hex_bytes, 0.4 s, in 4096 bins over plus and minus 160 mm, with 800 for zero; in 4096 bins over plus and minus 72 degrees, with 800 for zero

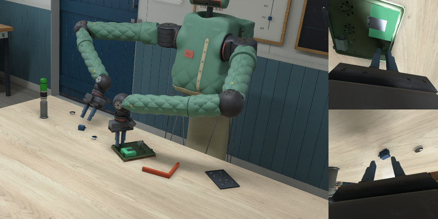R -341 836 2020, -35 82 -46, 79 0 -61, 43. L -134 855 1774, 0 100 1, -87 1 -49, 16. Base. Camera 898, 3 35 94, 100 -9 0

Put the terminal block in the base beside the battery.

8047ED8298008008009B08017FF810800800800E398008007FF
